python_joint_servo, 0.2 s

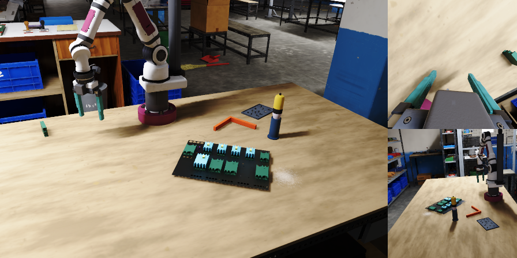R joints 73 20 127 -11 41 -39, 86 -287 100, -2 3 -100, -70 -72 -1, 80. Camera 1222 -380 621, -80 37 -47, 41 91 2
arm.servo_j([1.273, 0.350, 2.219, -0.193, 0.710, -0.677])
arm.gripper.move(0.080)

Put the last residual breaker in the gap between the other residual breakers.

arm.servo_j([1.392, 0.407, 2.092, -0.225, 0.773, -0.663])
